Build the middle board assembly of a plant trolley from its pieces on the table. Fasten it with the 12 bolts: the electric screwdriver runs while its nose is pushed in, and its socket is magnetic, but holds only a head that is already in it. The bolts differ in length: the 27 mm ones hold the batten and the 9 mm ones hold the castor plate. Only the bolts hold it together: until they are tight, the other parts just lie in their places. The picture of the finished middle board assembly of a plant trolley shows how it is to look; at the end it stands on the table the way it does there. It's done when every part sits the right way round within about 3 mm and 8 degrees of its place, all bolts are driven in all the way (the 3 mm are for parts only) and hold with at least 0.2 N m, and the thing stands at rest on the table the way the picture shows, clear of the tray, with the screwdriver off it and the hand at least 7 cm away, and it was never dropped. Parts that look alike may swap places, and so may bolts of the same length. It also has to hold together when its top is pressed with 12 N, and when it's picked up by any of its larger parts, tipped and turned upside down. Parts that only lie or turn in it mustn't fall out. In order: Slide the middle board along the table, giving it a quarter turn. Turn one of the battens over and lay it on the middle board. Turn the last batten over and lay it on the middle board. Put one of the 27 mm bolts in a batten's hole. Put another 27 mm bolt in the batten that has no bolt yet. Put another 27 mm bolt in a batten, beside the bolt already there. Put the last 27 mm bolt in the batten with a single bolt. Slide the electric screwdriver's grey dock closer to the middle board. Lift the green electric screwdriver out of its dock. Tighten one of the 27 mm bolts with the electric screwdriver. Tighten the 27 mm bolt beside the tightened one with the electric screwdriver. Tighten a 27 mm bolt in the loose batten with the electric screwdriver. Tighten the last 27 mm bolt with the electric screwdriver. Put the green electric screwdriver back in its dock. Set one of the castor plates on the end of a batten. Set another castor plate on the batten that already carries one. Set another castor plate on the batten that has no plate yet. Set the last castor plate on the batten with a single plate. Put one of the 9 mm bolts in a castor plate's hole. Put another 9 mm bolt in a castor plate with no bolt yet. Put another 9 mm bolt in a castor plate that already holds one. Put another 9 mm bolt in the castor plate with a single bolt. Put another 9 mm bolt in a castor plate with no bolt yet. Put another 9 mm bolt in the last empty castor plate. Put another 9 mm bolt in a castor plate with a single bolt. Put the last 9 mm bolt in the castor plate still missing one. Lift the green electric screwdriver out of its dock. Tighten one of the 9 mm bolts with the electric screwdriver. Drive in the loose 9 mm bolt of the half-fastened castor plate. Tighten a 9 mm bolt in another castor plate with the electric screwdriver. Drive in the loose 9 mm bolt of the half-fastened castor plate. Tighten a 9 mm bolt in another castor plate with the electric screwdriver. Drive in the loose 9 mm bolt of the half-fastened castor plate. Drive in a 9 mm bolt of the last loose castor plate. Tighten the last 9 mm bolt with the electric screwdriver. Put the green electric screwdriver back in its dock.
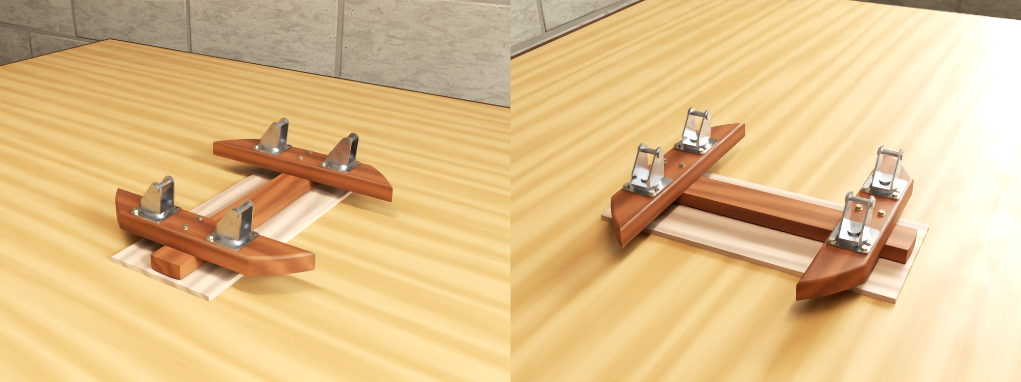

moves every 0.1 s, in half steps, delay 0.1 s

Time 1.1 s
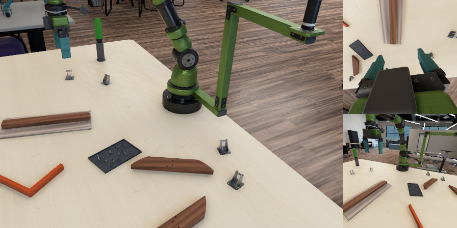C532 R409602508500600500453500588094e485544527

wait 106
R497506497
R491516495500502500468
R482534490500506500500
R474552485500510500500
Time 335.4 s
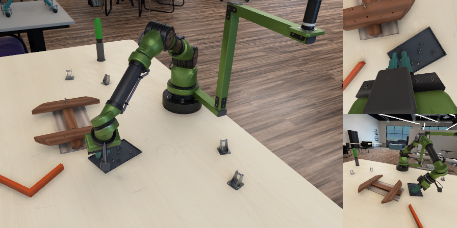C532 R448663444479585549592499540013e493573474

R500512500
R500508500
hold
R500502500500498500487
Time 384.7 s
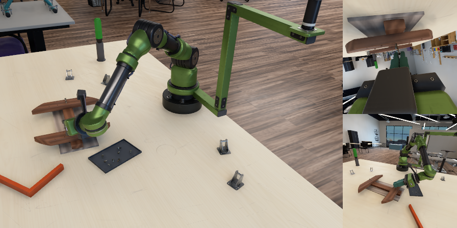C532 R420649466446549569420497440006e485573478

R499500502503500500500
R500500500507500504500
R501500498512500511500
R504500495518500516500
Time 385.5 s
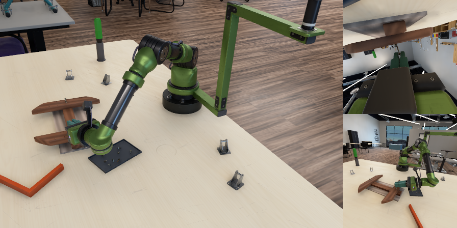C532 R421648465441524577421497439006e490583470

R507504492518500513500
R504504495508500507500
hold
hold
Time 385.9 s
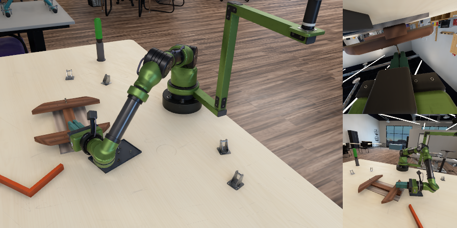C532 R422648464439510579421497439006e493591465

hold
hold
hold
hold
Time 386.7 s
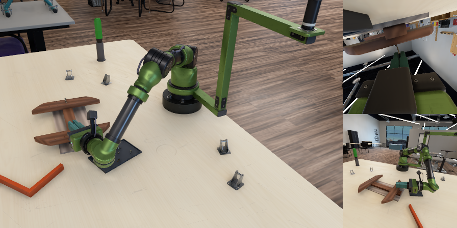C532 R422648464439510579421497439006e493591465

hold
hold
hold
hold
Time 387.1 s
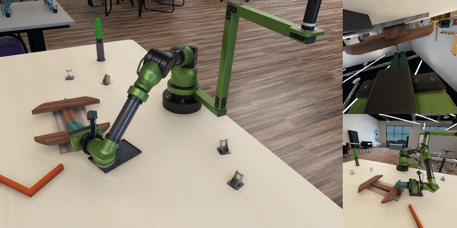C532 R422648464439510579421497439006e493591465

hold
hold
hold
R501504498
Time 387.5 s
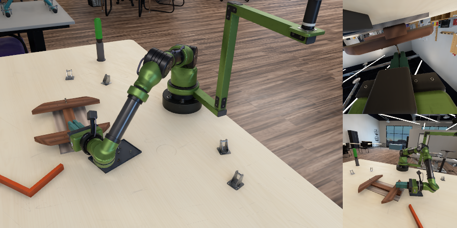C532 R422648464439510579421497439006e493591465

R501500498
R500496500495500496500
R497496503488500489500
R495498506481500486500
R496502507478500483500
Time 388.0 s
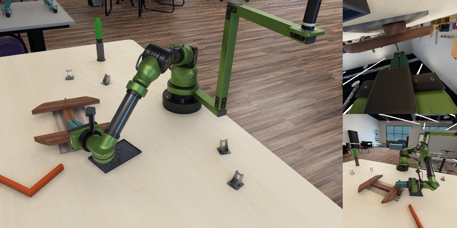C532 R422647464440518578421498439006e492588467

R496504507476500482500
R496504507476500482500
R495502506478500483500
R496504505481500486500
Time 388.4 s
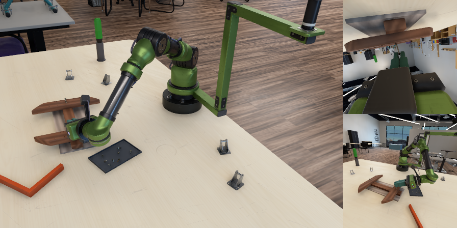C532 R421648466444539573420498440006e488578473

R497504503486500488500
R499504502
R499502502498500499500e491498508
hold
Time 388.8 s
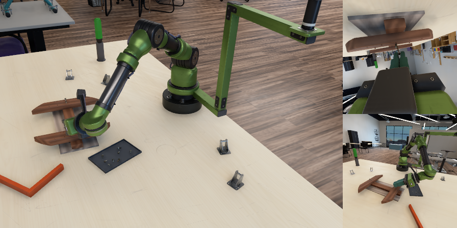C532 R420649466447549569420498440006e486573477

R499500502
R499502502
R497502503
hold
R500502503502500501500
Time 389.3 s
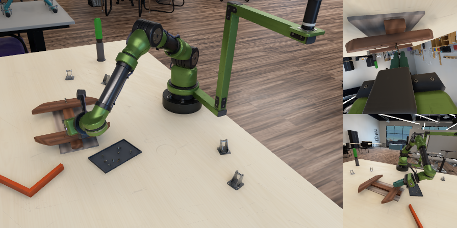C532 R420649467447549569420498440006e484573478

R500500500506500505500
R503500497513500509500
R505498494521500516500
R507500492524500518500
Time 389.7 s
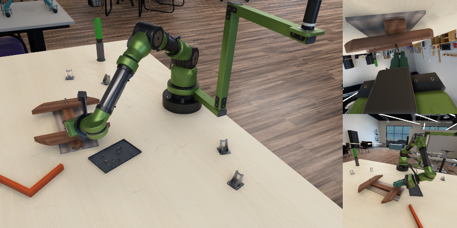C532 R420649467445543571420498440006e486575476

R508500491525500520500
R508502491524500518500
R508502491522500517500
R507504492517500515500
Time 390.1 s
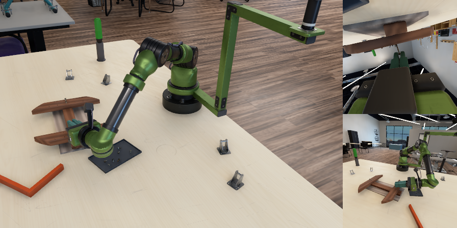C532 R421648465440520578421498439006e491586468

R505504494508500507500
hold
hold
hold
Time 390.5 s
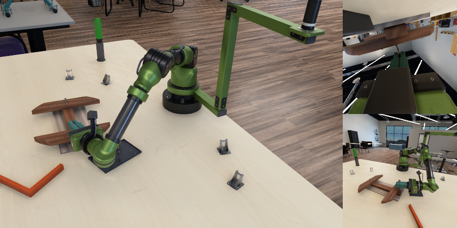C532 R422648464439509579421497439006e493591465

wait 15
R501502498
R503498500497500497500
R500496503488500489500
R496498505478500483500
R495500506470500479500
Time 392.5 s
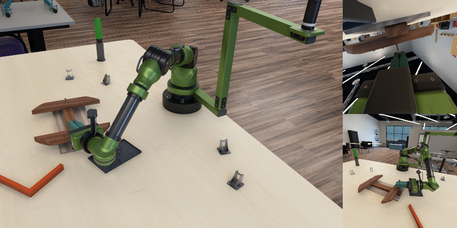C532 R422647464440515578421498439006e492588467

R496504505470500476500
R496504505472500478500
R496504505476500482500
R497504503484500488500
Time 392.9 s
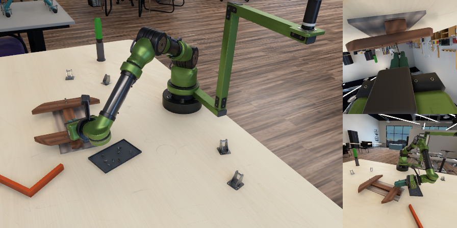C532 R421648465444541572420498440006e487576474

hold
R500502500
R499504502
hold
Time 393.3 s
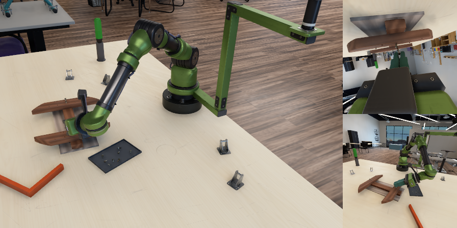C532 R421648466447549569420497440006e486573477

hold
R499502502
hold
R499500502504500501500
R502500501509500505500
R503498497516500512500
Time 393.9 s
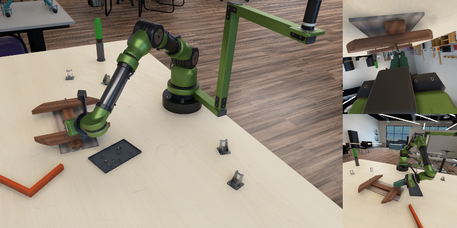C532 R420649466446548570420498440006e485574477

R505498494522500517500
R507500492525500520500
R507500492525500520500
R507500492524502518500
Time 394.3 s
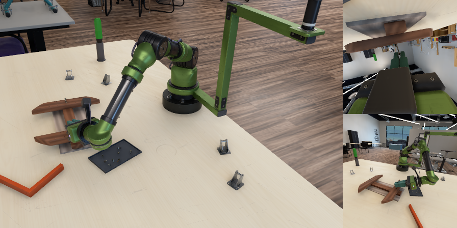C532 R421648465441530575421498439006e489581471

R505498491522500517500
R502498494516500512500
R501500498506500505500
hold
